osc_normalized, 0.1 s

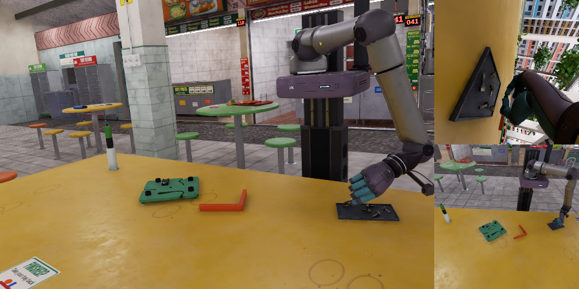R 398 232 34, 14 -81 -58, 99 11 8, 0, tips 17 34 107, 19 55 108, 6 43 71, -10 41 62, -21 40 56. Base. Camera 1306 466 421, -79 -58 -22, -57 81 -8

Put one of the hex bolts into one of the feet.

[0.020, -0.071, 0.003, 0.029, 0.018, -0.054, 1.00, 0.000, 0.000, 0.000, 0.000, 0.000, 0.000, 0.000, 0.000, 0.000, 0.000, 0.000, 0.000, 0.000, 0.000, 0.000, 0.000, 0.000, 0.000]
